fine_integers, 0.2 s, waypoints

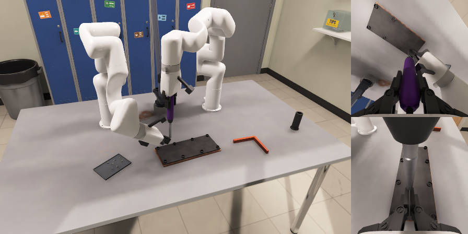R 424 -101 96, -12 81 -58, 99 15 0, 2. L 421 -75 300, 0 0 -100, 64 -76 0, 30. Camera 1318 -363 816, -80 28 -54, 32 95 2
42430,-10069,9639,-15024,-17472,-7768,190,42143,-7511,29962,-29477,-10769,22,3010

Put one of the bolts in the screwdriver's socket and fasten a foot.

42442,-10070,9826,-15014,-17474,-7787,0,42150,-7502,30010,-29463,-10766,9,0
